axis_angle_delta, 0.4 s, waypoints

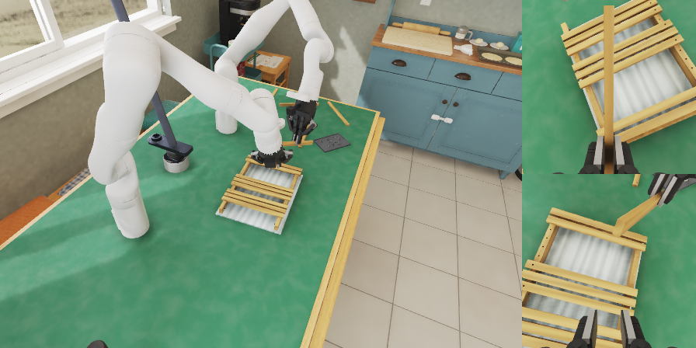R 428 -34 206, -1 46 -89, 94 31 15, 22. L 447 155 190, 1 -43 -90, -93 32 -16, 7. Camera 678 -801 889, -26 69 -67, 92 40 5

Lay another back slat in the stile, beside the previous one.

right position: 2.5 -1.0 2.1; rotation: 0.25 -0.48 0.84 21.5; gripper: 2.6
left position: -1.0 -6.1 2.8; rotation: -0.26 -0.49 -0.83 36.7; gripper: 0.7
